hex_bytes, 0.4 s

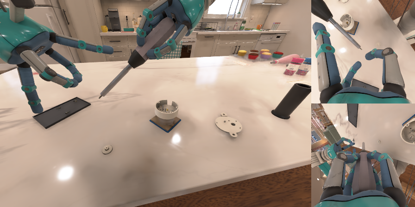R -18 40 261, -73 64 -24, 51 28 -81, 25, tips 0 -18 122, 20 0 123, 0 20 122, -18 0 122. L -159 100 214, 56 83 6, 32 -15 -94, 17, tips 0 16 111, 93 0 111, 0 -15 111, -96 0 108. Base. Head -5 35. Camera 259, 0 58 82, 100 0 0

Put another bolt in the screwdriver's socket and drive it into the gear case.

7E37F177670CA1D726EC08008008008008008008008008008008008007E08BD8A28F765B1E3CD88008338018008008008007DC800800800800800800800800800
